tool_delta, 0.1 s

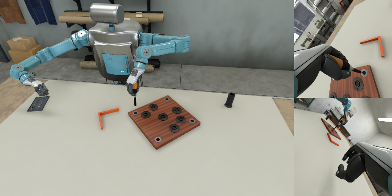R -661 685 886, 31 91 -26, 84 -39 -37, 8, tips 18 31 107, 18 64 108, 7 44 74. L -90 605 799, 5 100 -3, 53 1 85, 22, tips 15 -22 124, 25 -60 126, 6 -58 126. Base. Camera 1550, -2 63 78, 100 3 0

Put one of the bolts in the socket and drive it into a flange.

R481451497513512528499t500500500i500500500m500500500 L472511519499498498485t502488497i498507497m501504498 B500500500
